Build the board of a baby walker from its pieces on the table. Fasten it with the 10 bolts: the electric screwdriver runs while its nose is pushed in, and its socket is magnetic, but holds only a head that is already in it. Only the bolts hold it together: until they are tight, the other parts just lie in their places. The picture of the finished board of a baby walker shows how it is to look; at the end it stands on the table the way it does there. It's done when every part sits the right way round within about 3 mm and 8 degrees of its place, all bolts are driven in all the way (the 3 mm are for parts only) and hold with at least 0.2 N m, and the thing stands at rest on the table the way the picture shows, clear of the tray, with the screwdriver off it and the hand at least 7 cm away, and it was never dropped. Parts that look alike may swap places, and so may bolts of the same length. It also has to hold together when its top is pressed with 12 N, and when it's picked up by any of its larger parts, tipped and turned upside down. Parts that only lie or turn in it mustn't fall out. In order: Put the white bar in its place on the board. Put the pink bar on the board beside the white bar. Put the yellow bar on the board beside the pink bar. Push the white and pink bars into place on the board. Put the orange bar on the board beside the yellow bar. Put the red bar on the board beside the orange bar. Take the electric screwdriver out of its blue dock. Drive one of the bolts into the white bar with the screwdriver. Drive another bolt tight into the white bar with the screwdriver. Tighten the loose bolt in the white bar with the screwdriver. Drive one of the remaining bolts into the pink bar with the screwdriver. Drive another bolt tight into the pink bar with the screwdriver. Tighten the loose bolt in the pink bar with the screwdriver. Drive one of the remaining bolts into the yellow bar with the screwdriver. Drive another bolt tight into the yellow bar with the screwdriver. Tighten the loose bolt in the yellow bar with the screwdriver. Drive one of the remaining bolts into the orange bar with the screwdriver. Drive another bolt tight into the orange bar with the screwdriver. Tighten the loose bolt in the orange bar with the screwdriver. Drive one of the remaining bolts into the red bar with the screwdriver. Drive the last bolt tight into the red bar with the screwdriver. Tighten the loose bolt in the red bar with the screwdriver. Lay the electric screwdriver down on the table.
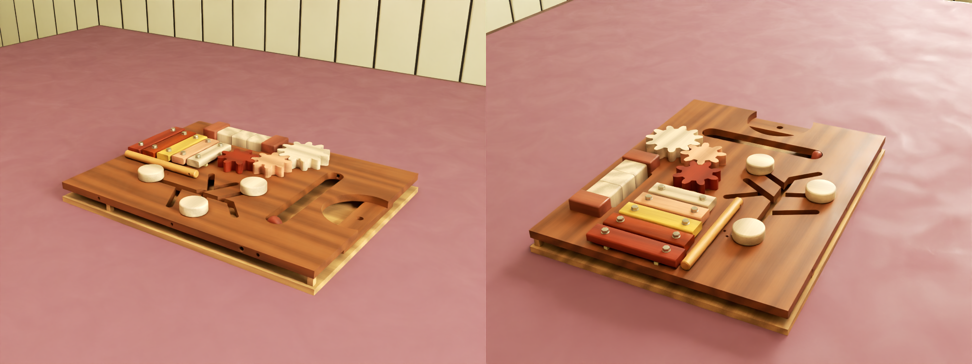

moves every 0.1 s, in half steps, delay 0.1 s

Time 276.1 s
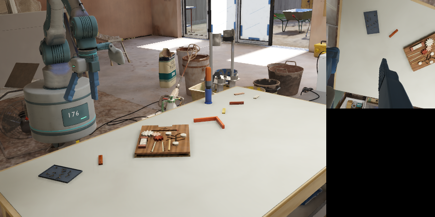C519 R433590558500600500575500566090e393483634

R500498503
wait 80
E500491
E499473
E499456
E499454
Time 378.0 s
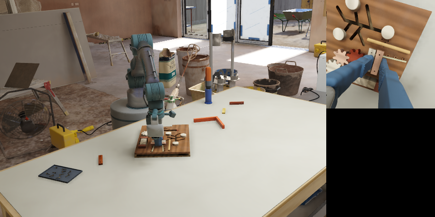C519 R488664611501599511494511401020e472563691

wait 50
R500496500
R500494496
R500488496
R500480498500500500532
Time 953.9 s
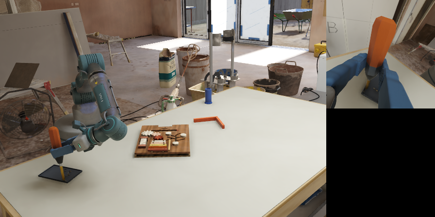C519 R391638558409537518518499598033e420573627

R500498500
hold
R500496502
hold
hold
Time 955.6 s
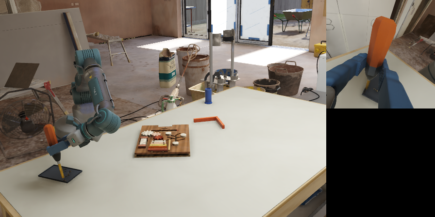C519 R387636560416551520525503597033e413564631

R469508522484514467500
R471510522485516467500
R472512523486516467500
R475514523485514467500
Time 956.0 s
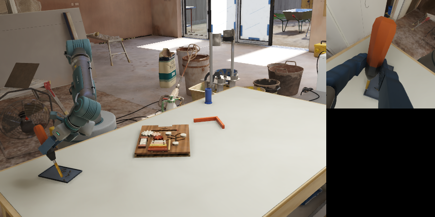C519 R380639564434572522537505593033e403554636

R475516522484514468500
R477518522486514469500
R479522521487514469500
R483524523485514467500
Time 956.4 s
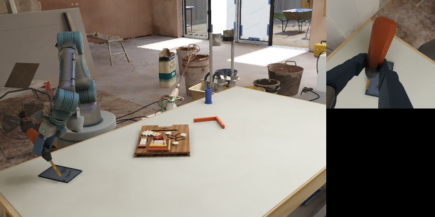C519 R375644568455587520548504588033e394547642

R485526522484516468500
R488526519484516470500
R493526514488512474500
R498522511492508481500
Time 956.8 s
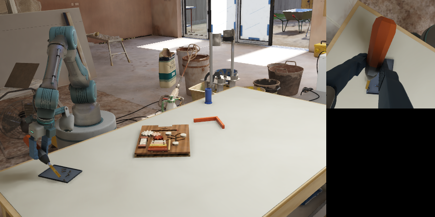C519 R372651572479597513558501581033e387543648

R500512507494504492500
hold
hold
R500494503500500500500
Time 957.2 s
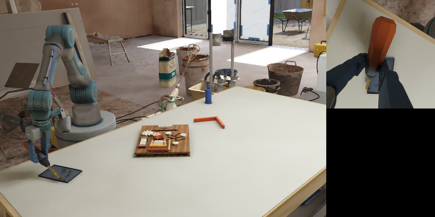C519 R372654573485598511560500580033e386543648

hold
hold
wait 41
R501496504
R503498508500498500500
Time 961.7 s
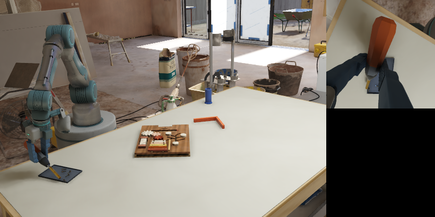C519 R371654573486598511560500580033e385543648

R506500508500496500500
R506500508
R505502506498498501500
R502504503
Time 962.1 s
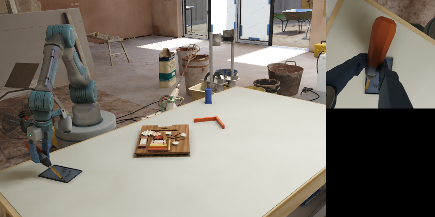C519 R372655574485598511559500581033e386542649

R503504500
R503502498499500498500
R505502497497500495500
R503504498495500494500
